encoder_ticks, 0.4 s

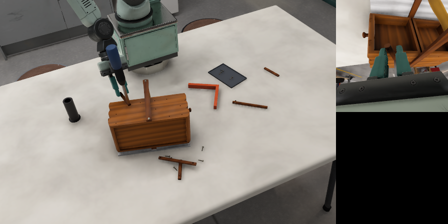R joints 81 42 49 142 24 -17 -74, 353 -209 173, 53 3 -85, -5 100 0, 20. Camera 1240 -337 920, -67 22 -70, 39 92 -8
2971,2530,2610,3663,2320,1853,1201,20

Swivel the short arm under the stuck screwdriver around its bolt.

2971,2532,2611,3662,2320,1855,1202,20
